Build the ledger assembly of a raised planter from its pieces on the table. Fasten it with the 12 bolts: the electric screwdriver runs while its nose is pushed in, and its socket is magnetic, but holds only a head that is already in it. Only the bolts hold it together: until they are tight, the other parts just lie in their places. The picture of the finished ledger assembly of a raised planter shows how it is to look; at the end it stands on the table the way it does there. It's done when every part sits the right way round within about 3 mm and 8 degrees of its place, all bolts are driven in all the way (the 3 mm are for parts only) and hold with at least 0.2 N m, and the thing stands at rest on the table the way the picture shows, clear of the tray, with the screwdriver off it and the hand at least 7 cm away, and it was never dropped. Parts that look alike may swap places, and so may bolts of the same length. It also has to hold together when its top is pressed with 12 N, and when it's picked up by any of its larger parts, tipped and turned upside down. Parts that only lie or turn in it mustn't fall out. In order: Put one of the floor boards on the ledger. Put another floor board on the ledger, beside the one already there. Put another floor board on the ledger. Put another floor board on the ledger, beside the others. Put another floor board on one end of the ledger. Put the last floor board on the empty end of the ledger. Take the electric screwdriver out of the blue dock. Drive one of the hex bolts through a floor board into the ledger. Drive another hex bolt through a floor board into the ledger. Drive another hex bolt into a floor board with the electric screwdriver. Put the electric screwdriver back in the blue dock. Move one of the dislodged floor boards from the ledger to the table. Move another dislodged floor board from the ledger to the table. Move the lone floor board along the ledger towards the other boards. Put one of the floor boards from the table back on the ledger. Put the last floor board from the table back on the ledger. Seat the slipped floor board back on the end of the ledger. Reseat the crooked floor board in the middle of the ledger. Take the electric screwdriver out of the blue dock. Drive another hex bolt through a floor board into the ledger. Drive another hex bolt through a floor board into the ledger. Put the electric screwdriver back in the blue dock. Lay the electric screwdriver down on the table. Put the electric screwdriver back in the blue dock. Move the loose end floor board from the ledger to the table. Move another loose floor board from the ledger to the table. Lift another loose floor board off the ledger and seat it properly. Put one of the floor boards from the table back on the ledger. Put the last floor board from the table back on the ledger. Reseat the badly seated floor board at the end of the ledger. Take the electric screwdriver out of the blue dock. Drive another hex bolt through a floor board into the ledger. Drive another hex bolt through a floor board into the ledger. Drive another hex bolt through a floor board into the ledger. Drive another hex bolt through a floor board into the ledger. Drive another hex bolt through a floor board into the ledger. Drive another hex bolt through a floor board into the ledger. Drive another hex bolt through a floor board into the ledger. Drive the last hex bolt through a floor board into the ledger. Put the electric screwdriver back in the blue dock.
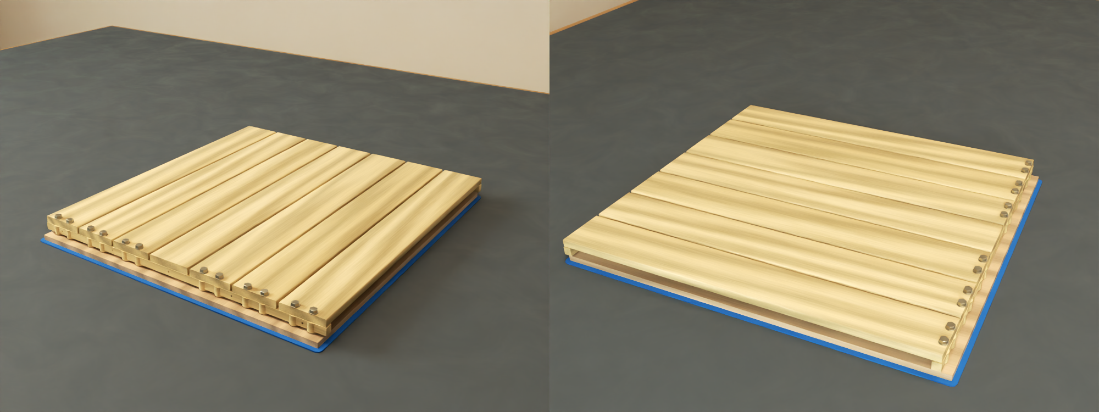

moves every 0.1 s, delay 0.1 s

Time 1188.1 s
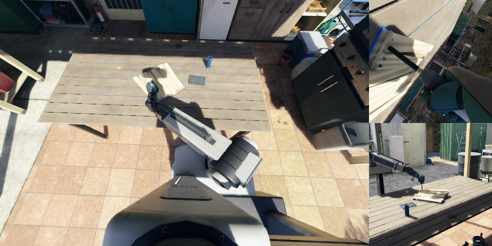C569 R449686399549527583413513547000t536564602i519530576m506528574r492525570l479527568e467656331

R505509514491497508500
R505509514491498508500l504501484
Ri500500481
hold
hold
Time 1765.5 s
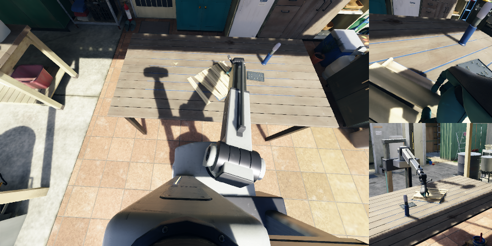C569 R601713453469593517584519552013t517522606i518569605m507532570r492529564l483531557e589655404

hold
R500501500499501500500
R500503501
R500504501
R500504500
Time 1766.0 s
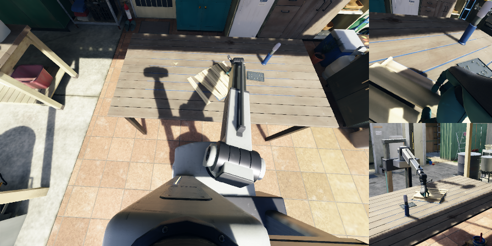C569 R601714453469594516584519551013t517522606i518570605m507532570r492529564l483531557e588656404

R500504500
R500503500
R500502500
hold
R500501501
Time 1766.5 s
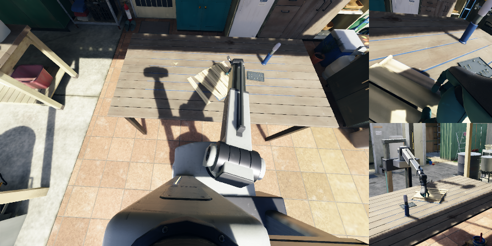C569 R601715453469594517584519551013t517522606i518570605m507532570r492529564l483531557e588657404

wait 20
R500501500t500505498i501494498r500500499l501500500
Rt500501500i500499500r500500499l501500500
Rt500499500i500501500r499500500l500500501
Rr499500500l500500501
Rt500498500i500502500r499500500
Ri499504500m500500503r500500502l500500502
Rt499496501i499506500m500501505r500500503
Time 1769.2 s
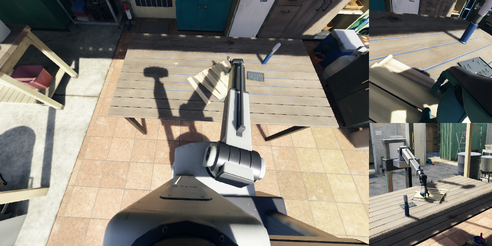C569 R601715453469594516584519551016t517521606i518571605m507532570r492529565l483531558e588657404

Ri499506501m500502509r500501507l500499505
Ri499504500m500502509r500502509l500500509
Rm499503509r500502508l500501509
Rt500500499m499502507r500502506l499502507
Ri500501500m500502505l500501503
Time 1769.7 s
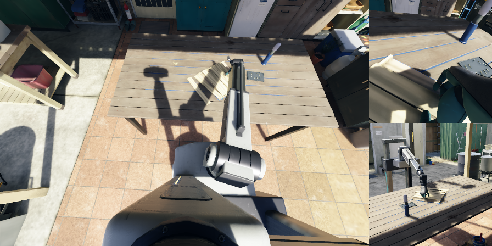C569 R601715453469594516584519551024t516517607i516578605m506535584r492531576l483531568e588657404

R500498500m500501503l500501502
R500495500
R499491500
R500486501l500500501
R500487501
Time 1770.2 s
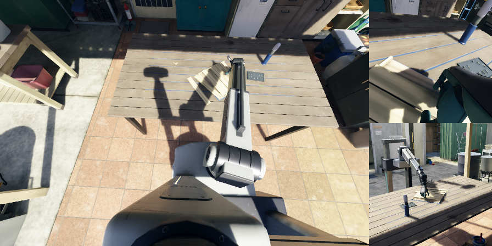C569 R601712453469594516584519551024t516518606i516578605m506536586r492532578l483532570e588654404

R500493501
hold
hold
R501500500
hold
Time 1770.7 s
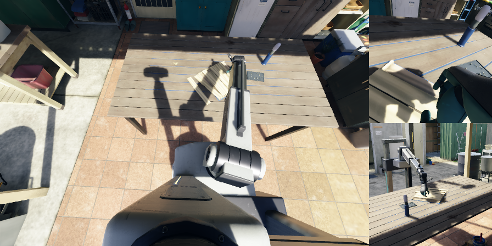C569 R601710453469594516584519551024t516518606i516578605m506536586r492532578l482532570e588652404

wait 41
R499500500
R493498497
R485496493
R476496489501500499500
R469498486502500499500
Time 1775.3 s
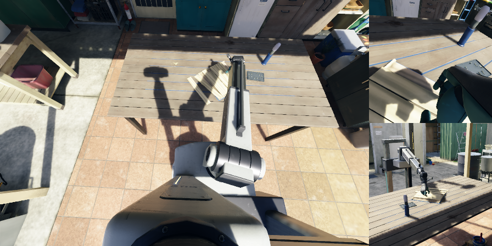C569 R597709451469594517584519551024t516518606i516578605m506536586r492532578l482532570e582651401

R462499483502500499500
R458498480502500499500
R455498477502500499500
R453499475502500499500
R453500474502500499500
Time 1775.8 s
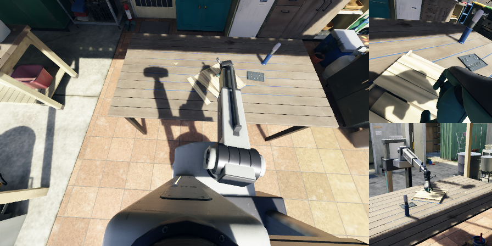C569 R575708440472594521585514551024t516518606i516578605m506536586r492532578l482532570e561651387

R453500473502500499500
R455501472502500500500
R456503473502500500500
R457504473502500499500
R460504473502500499500
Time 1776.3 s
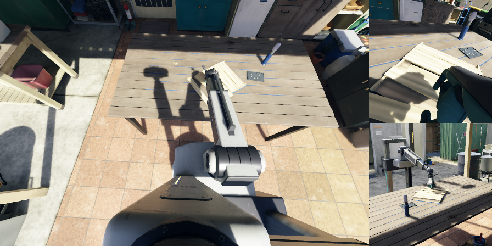C569 R549708425474593526585510551024t516518606i516578605m506536586r492532578l482532570e539652370

R465506475502500500500
R469508478501500500500
R476510484501500500500
R483512489
R492508494
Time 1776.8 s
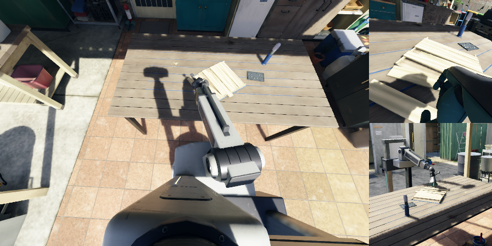C569 R533712413475592529586507551024t516518606i516578605m506536586r492532578l482532570e527656359

R497503498
hold
hold
hold
hold
hold
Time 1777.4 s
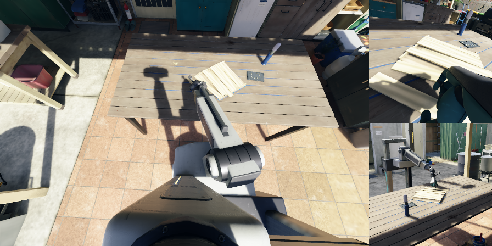C569 R531713412475592529586507551024t516518606i516578605m506536586r492532578l482532570e526657358

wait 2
R501501501
R501505501
R501509500
R501510500
R501509501
R501508501
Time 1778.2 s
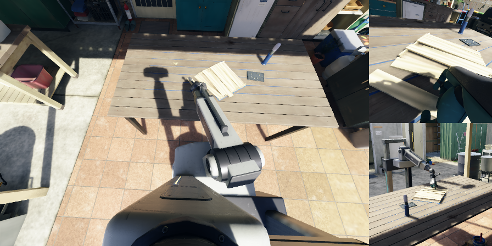C569 R531718412475592529586507551024t516518606i516578605m506536586r492532578l482532570e526660359

R501506500
R500505500
R500505500
hold
hold
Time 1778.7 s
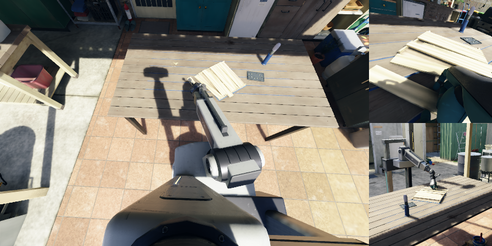C569 R531720412475592529586507551024t516518606i516578605m506536586r492532578l482532570e526662359

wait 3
Ri499501501
hold
hold
Rt500501500i500500501
Rt500504498i500496500
R501502501i501495500
Rt501504498
Rt501504499i501495500
R500502501t501505499i500495500
Rt500501500i499500500
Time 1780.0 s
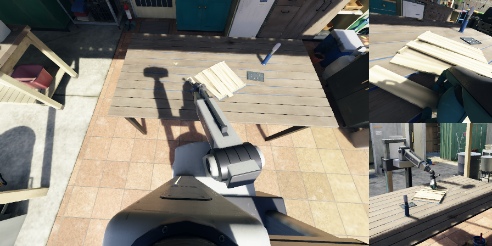C569 R531720412475592529586507551017t517523604i517574605m506536586r492531578l482532570e526662359

Rt500504499i500497499m500500499r500499498l500500499
Rt501507498i501493498m500498496r500499496l501499497
R501502501t500509498i501491498l501499496
R501502501m500498496r500499496l501499496
Ri501492498m500498496r500499496l501499496
Rt501509497m500499496r500499496l501499496
R500500501m501499496r500499496l501500496
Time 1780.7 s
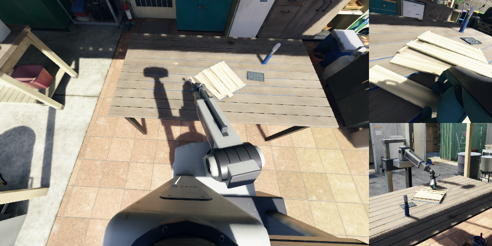C569 R521723411475592529586507550014t517523604i517572604m506533580r492530572l483530564e515666358

R500496501i501493498m501499496r500499496l501500496
R501493501m500499496r500499496
R501492501t500509497i501491497m500499496r500499496l500500497
R501490501m500499496r500500496
R500487502m500500496r500500496
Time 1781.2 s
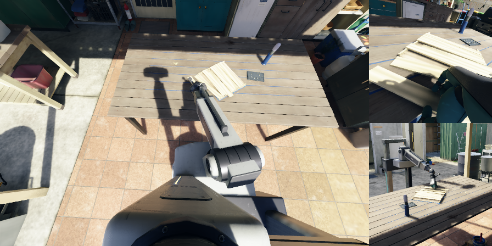C569 R531716412475592529586507551012t517524604i517572605m507532573r492529566l484530558e526659359

R500485502l500501499
R500485500m500501498r500500497
R501490499m500501498
hold
R501499501
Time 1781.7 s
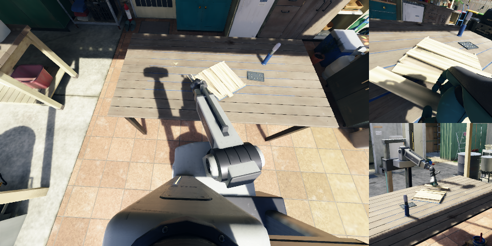C569 R531710412475592529586507551013t517524604i517572605m507533570r492529564l483531557e526654358

hold
hold
Rt500508498
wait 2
Ri502491496
hold
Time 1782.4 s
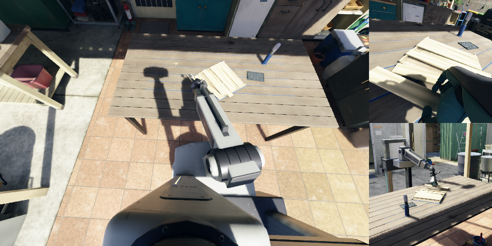C569 R531710412475592529586507551013t517524605i517572605m507533570r492529564l483531557e526654358

hold
hold
hold
Rt500509497
R502499502
R507495505
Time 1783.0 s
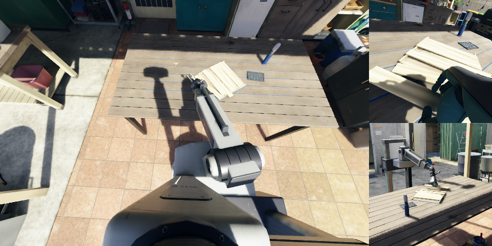C569 R531710412475592529586507551013t517524605i518571605m507533570r492529564l483531557e526654358

R513491510
R521491515500500501500
R527493520
R532494524500500501500
R536495526500500501500
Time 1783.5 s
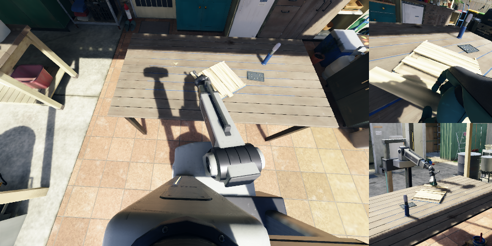C568 R536708422474592529585508551013t517524605i518572605m507533570r492529564l483531557e531652369

R540496525500500502500
R541497524
R542498523500500501500
R542500523500500501500
R544501524501500502500t501509497
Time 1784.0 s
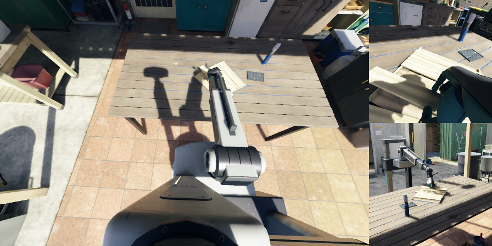C569 R563705433471591528585511552013t517524605i518572605m507533570r492529564l483531557e556650379

R545502525
R545503524500500501500
R543503522500500501500
R542502521
R541502520500501501500
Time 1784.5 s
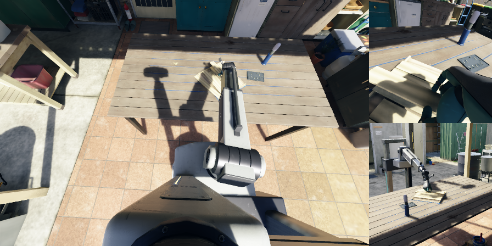C569 R589706447468590528584514552013t517524605i518571605m507533570r492529564l483531557e577652392

R541503519
R540505517501500501500
R535507515501500501500
R527509512
R519510508500500500500
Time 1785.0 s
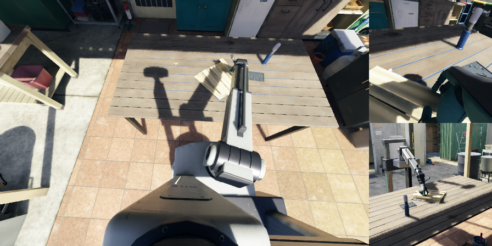C569 R608709456466590528584515552013t517524605i518571605m507533570r492529564l483531557e595655401

R512509504
R505505501
R501502500
hold
hold
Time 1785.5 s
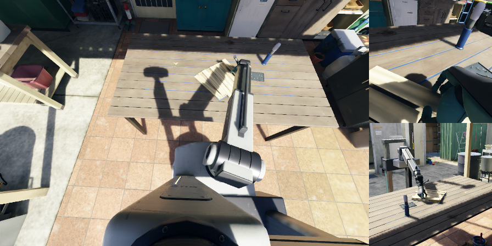C569 R611712457466590528584515552013t517524605i518571605m507533570r492529564l483531557e598657402

hold
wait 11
R500501501499500500500
R500502501498500500500
R499502501498500501500
R499501501498500501500
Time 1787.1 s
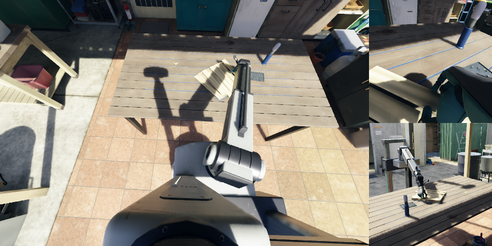C569 R611713457466590527584517552013t517524605i518571605m507533570r492529564l483531557e598657404

R499501502498500500500
R499502502498500500500
R500503501
R501504500
R501503500
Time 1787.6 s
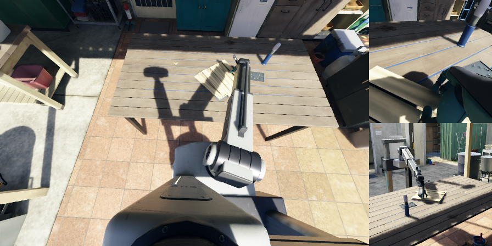C569 R610714457465591524584518551013t517524605i518571605m507533570r492529564l483531557e598658405

R501502500
R500502500
R500502500i501491496
hold
hold
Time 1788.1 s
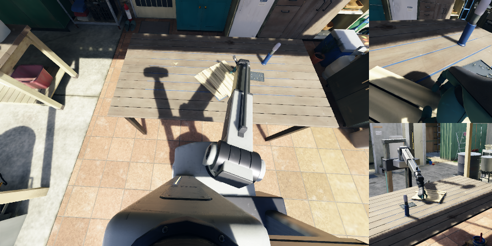C569 R611715457465591524584518551013t517524605i518571605m507533570r492529564l483531557e598659405

hold
hold
hold
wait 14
Rt500506499i501494498
Rt500501500i500499500r500500499
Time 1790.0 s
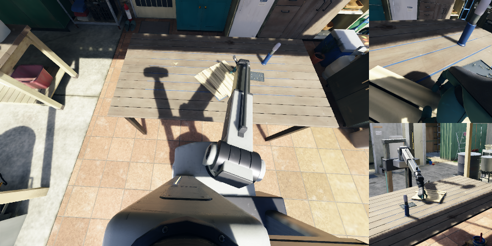C569 R611715457465591524584518551013t517524605i517571605m507533570r492529564l483531557e598659405

Rt500499500i500501500r500500499
Rr499500500
Rt500498500i500502500r499500500
Rt499496501i499504500m500501506r500500503l500500502
Rt499495501i499506500m500502509l499500508
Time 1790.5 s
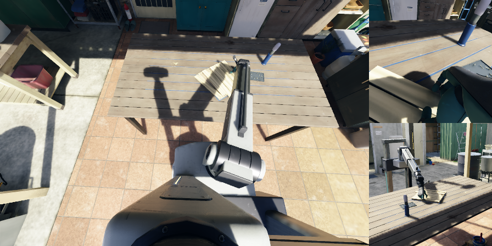C569 R611715457465591524584518551016t517522605i517574605m507533571r492529565l483531557e598659405

Rm500502509r500501509l499500506
Rm499502508r500501507l500501508
Rm499502507l500501505
Rm500501506r499502506l500501506
Rm500501504r499501503l500501502
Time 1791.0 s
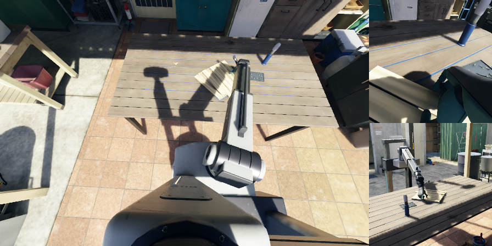C569 R611715457465591524584518551024t516518606i516578605m506536584r492530574l482532567e598659405

R500499500r500501503l500501502
R500495501l500500502
R500491501m500500501r500501501l500500502
R500487501l500500502
R500486501
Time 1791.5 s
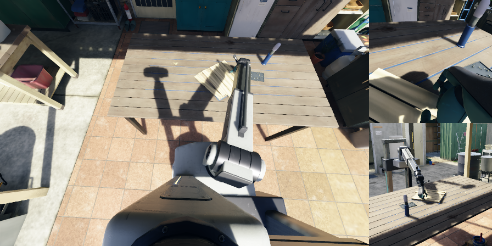C569 R611711457465591524584518551024t516518606i516578605m506536587r491531578l482532570e598656405

R500491501
hold
hold
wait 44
R496498498t500499500
R489495495
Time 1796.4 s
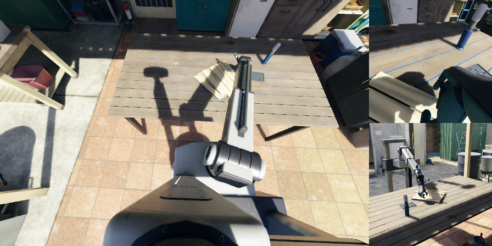C569 R610709457465591524584518551024t516518606i516578605m506536587r491532578l482532571e597653405

R480493491500499499500
R473494487500498498500
R466496482500498498500
R459496477500497498500
R455496475500497497500
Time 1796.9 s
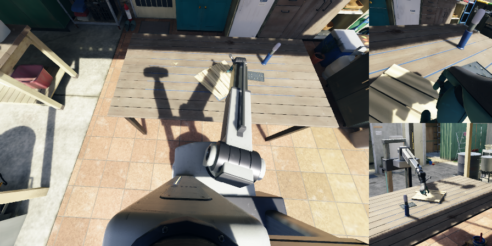C569 R594706449468592524583515554024t516518606i516578605m506536587r491532578l482532571e582651396

R453497474500497497500
R453499473501497498500
R456501473501497498500
R458503473500497498500
R457504473500496498500
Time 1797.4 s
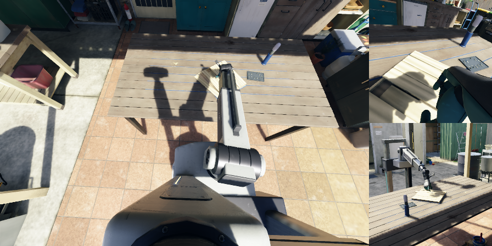C569 R572705435471593524581510558024t516518606i516578605m506536587r491532578l482532571e560650379

R460504474500496498500
R466504477500497498500
R472505481
R480507486500499500500
R488507491
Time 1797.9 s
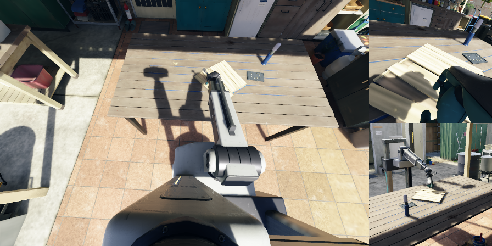C569 R553708423474594523578507562024t516518606i516578605m506536587r491532578l482532571e546652367

R495504496
hold
R501500501
hold
hold
hold
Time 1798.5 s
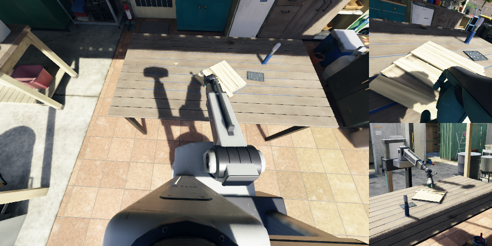C569 R551709421473594523578507562024t516518606i516578605m506536587r491532578l482532571e545653366

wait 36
R500501501
R501504501500500499500
R501507501501499497500
R501509501501499497500
R501510501501500497500
R501510501501500497500
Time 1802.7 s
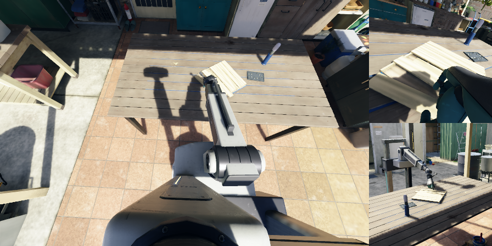C569 R551712421476594524578504563024t516518606i516578605m506536587r491532578l482532571e544657366

R500508500501500497500
R500505500
hold
hold
hold
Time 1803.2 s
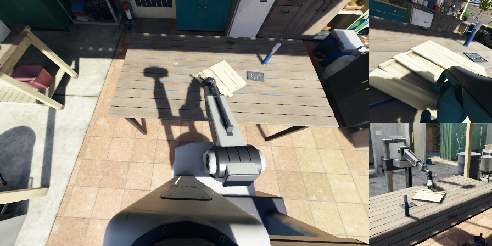C569 R551715421480595525578500563024t516518606i516578605m506536587r491532578l482532571e543659366

hold
R501501500
R501502500
R501502501
R501502501
R501503501
hold
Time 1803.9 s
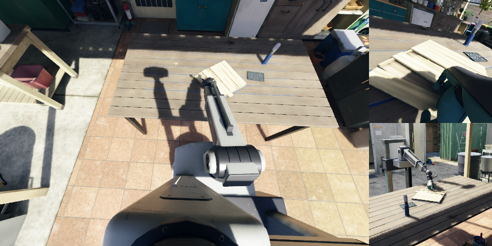C569 R551716421480595525578500563024t516518606i516578605m506536587r491532578l482532571e543660366

R501502501
hold
R501502501
R501502501
R501502500
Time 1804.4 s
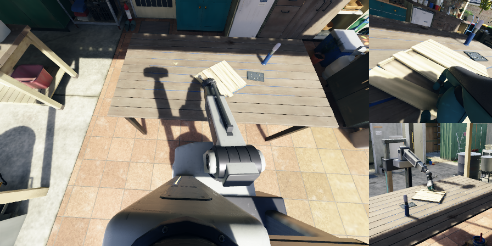C569 R551717422480595525578500563024t516518606i516578605m506536587r491532578l482532571e543661366

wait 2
R500500501
hold
Rt500503499i500497501
Rt500504498i500495500
Rt501504498
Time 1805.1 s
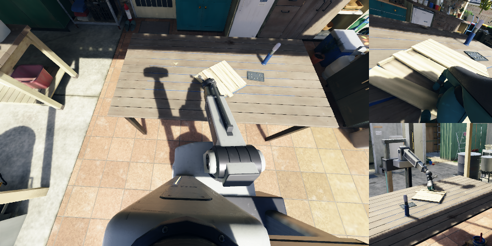C569 R551718421480595525578500563020t516521605i517575605m506536587r491532578l482532571e543661366

Rt501504499i501495500
R501501501t501505499i501495500
Ri501495500
Rt500502499i500498499
Rt500506499i500495498m500499497r500499497l501499497
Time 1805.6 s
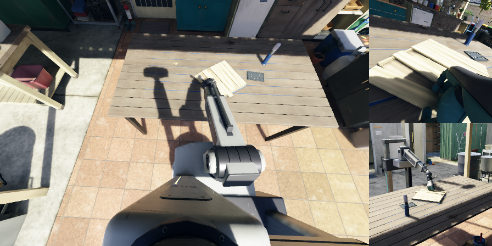C569 R551718422480595525578500563017t517522605i517572606m506536587r491532578l482532571e543661366

Rt500509498i501492497m500498496r500499496
Rm500498496r500499496l502499496
Rt500509497i501492497m500498496r500499496l502499496
Rm500498496r500499496l502500496
Rm500499496r500499496l501499496
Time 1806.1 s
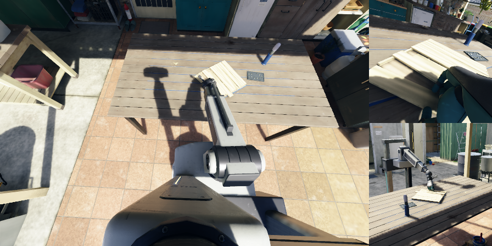C569 R541721421480595525579500562014t517523605i517571605m506533580r492530573l484531564e532664365

Rm500499496r500499496l501499496
Rm500499496r500499496l500499496
Rm501499496r500499496
Rm501499496r500499496
Rm500500496r500500496l500501498
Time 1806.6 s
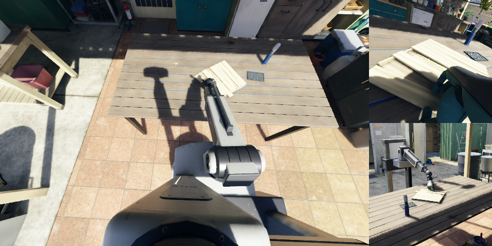C569 R551717422480595525578500563013t517523605i517571605m507532575r492529568l483530559e543661366

Rr500500496
Rm500500497
R501499501m500501498r500500497
R501495501m500501498
R501492501t501509497l501500500
R500490501
